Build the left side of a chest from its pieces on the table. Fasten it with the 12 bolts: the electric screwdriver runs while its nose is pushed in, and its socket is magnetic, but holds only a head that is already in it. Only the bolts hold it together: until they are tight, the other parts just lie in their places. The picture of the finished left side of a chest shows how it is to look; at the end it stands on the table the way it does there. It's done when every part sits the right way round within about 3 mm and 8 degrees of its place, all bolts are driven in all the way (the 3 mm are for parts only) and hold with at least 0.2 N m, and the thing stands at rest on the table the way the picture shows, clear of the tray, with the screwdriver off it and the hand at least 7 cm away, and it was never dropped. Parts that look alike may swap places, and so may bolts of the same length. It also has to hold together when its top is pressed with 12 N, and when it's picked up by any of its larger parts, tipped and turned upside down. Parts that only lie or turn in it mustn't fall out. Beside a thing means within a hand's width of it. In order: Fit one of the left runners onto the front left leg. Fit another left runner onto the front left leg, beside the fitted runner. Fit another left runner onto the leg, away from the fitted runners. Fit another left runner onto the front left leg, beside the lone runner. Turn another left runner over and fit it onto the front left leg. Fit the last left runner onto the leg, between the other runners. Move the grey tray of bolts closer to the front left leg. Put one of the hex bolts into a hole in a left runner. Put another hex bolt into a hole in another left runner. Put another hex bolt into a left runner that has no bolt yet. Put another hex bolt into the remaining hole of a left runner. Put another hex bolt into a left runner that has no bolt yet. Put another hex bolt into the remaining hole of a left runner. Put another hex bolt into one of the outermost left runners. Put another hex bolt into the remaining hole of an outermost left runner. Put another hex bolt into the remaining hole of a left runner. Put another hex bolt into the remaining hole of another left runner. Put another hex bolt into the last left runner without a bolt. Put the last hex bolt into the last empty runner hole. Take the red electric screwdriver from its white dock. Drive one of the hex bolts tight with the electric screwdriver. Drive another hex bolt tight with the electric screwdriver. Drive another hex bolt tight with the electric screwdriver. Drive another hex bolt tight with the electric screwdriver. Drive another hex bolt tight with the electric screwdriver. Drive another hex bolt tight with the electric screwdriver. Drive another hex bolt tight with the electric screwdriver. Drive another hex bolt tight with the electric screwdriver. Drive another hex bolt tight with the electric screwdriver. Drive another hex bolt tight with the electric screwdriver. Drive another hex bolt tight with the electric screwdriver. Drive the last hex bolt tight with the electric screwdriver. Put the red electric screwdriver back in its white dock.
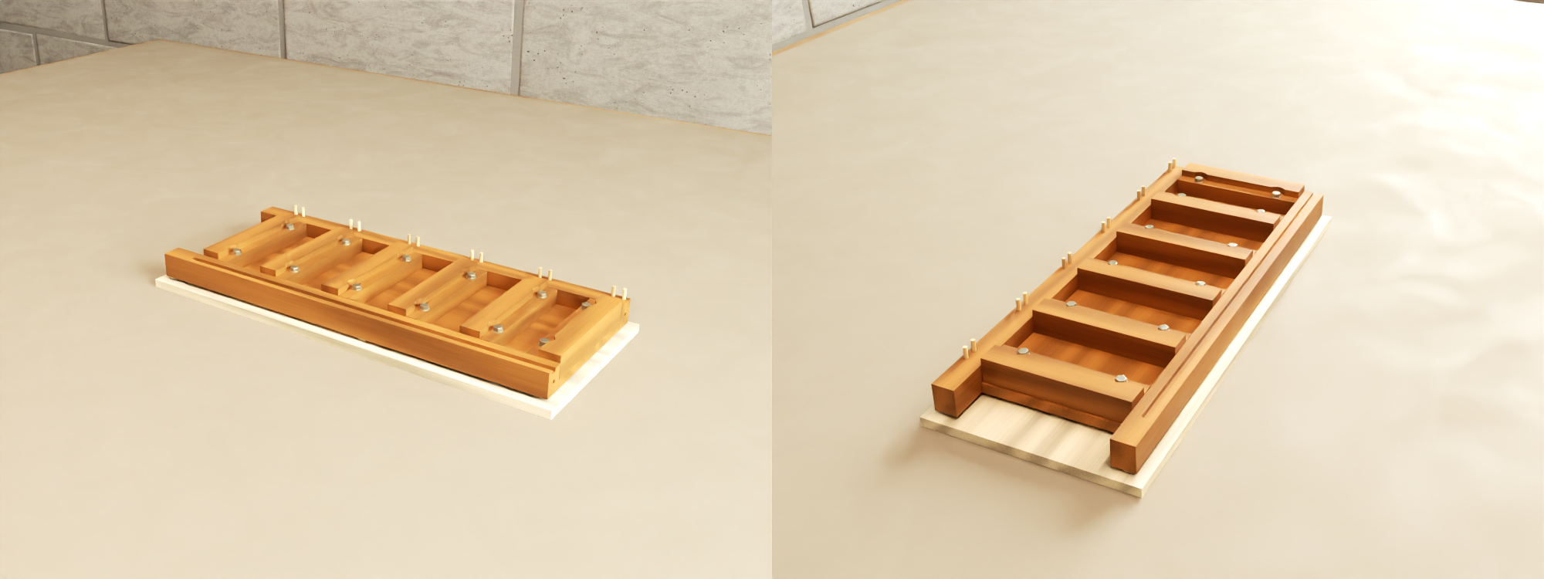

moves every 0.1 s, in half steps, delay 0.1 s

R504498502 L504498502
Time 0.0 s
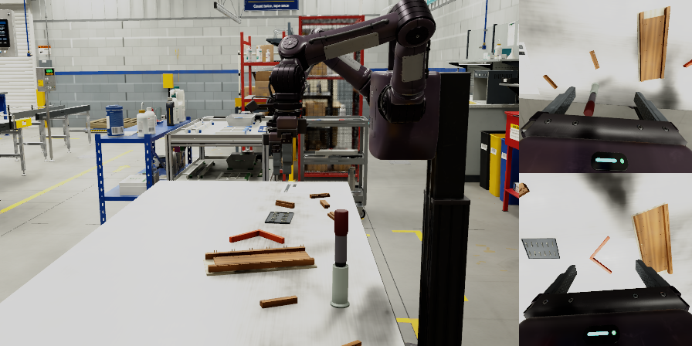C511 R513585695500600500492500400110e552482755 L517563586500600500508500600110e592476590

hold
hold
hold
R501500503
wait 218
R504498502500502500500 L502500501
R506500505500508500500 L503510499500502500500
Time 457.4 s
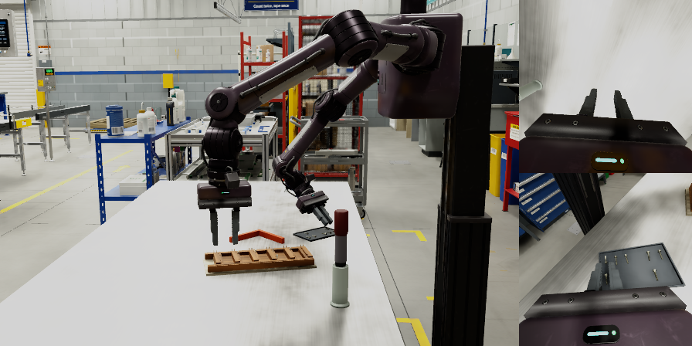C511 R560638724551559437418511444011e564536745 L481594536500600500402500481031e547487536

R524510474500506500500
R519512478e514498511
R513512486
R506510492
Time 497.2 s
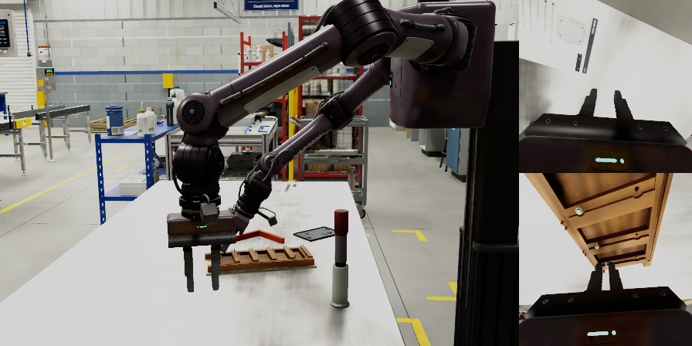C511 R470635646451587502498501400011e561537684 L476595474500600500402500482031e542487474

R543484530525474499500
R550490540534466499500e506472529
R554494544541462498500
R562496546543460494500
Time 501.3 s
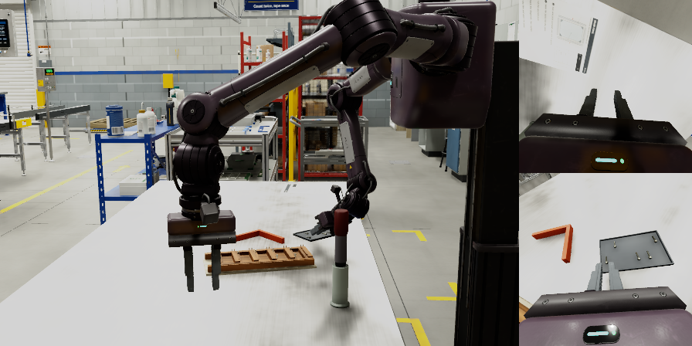C511 R544638698448558563581510557011e569526699 L476594474500600500402500482031e541487475

R488510525499496502500e521504508
R485512526499496502500
R491514518500496500500e518508504
R495512506
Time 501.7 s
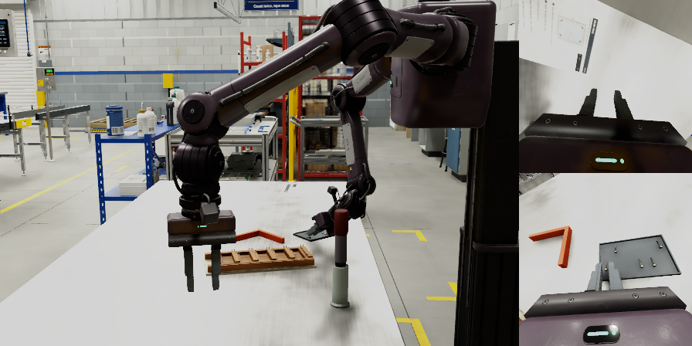C511 R541640702446558561580511559011e572527700 L476594474500600500402500482031e541487475

R499508502
R499506502e511508501
hold
hold
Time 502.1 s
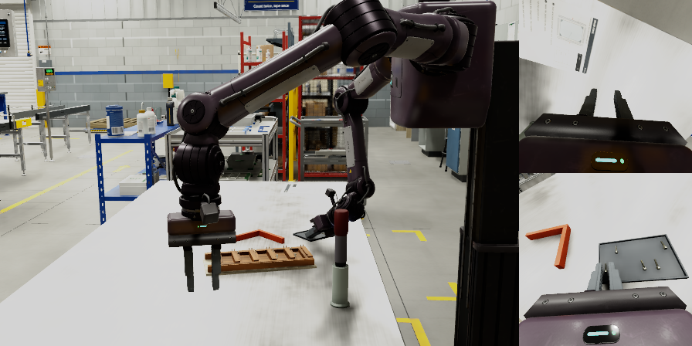C511 R540642703446558561579511560012e574529700 L476594474500600500402500482031e541487475

hold
R502502501500500500489
hold
hold
R505502503
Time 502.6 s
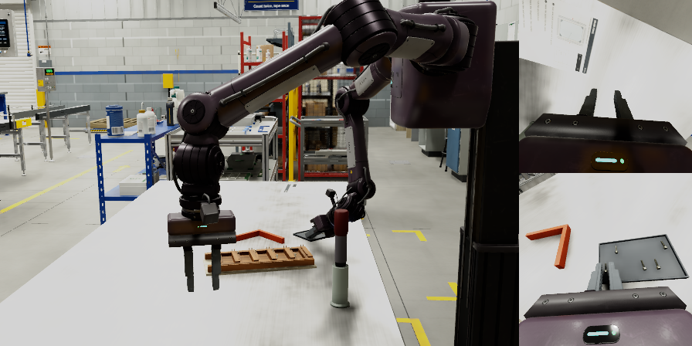C511 R540642703446558561579511560008e574529700 L476594474500600500402500482031e541487475

hold
hold
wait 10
R505498503
R505496503e510496507
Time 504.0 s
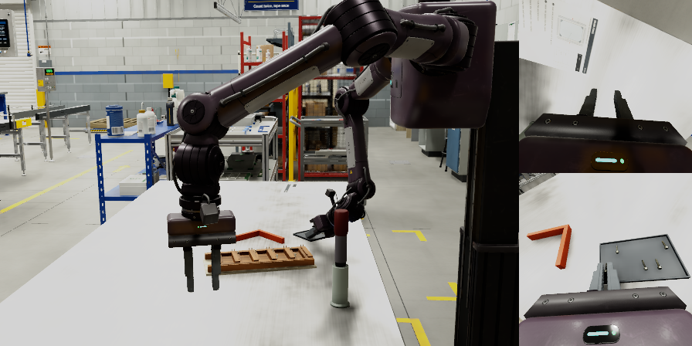C511 R540642703445558561579511560006e574529699 L476594474500600500402500482031e541487475

R504490500498500499500
R500484496495502502500e513490511
R487478485488506505500
R477476473482510509500e524486519
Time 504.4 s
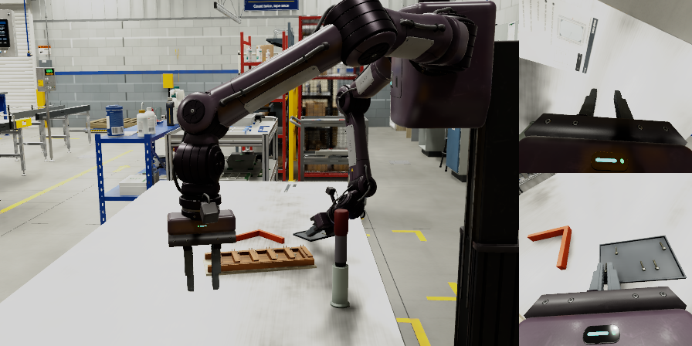C511 R540640703446559560579512560006e576527701 L476594474500600500402500482031e541487475

R460476458472516513500
R450478447463520517500
R440480435455524520500
R438482427450530520500
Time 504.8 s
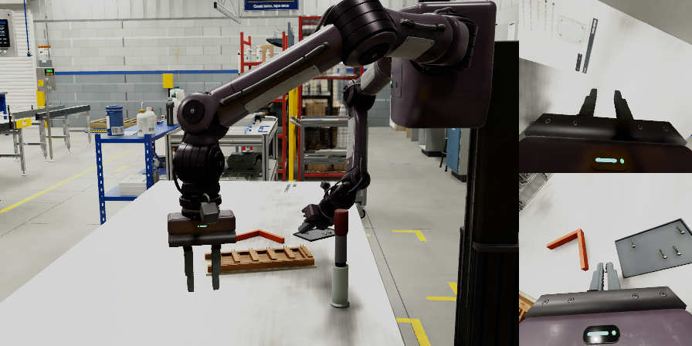C511 R533636696447565555583528548006e581524705 L476594474500600500402500482031e541487475

R433484423449532517500
R430488424447532517500
R429488423448534515500
R429488423449536513500
